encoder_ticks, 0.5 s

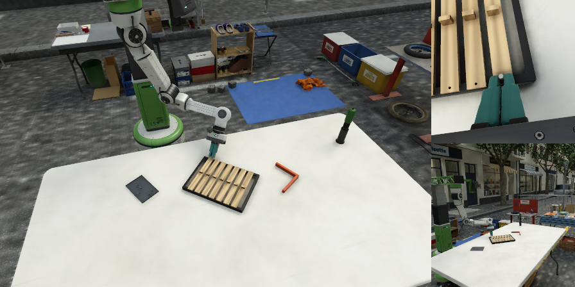R joints -107 14 52 74 -51 -89 -80, 648 278 38, 49 -41 -77, -64 -77 0, 6. Torso joints 561. Base. Camera 1609 83 1032, -71 16 -68, 24 97 -3
832,2212,2641,2884,1467,1036,1141,6,561,0,0,2048

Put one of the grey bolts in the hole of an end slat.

835,2213,2639,2877,1466,1041,1145,0,561,0,0,2048
